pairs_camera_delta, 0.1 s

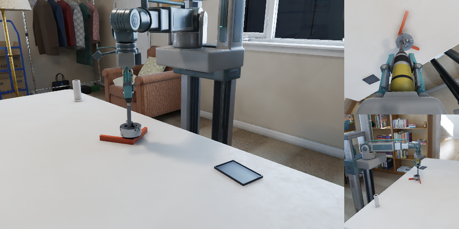R -147 -78 945, -1 94 33, -11 -33 94, 34. Base. Camera 405, 0 -95 -31

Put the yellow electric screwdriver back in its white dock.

position x=-1 y=-4 z=+1 rotation rx=-0.8 ry=+0.2 rz=-0.8 grip=-15 | base forward=+0 left=+0 turn_left=+0.0
